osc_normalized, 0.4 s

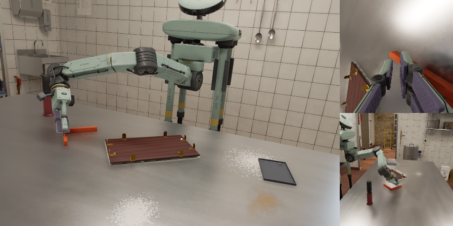R 789 -317 54, 49 51 -70, -32 -65 -69, 11. Base. Camera 1493 331 403, -91 -30 -29, -34 94 8

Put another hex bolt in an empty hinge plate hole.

[-0.007, -0.015, 0.001, -0.103, -0.352, 0.272, 0.81, 0.000, 0.000, 0.000]
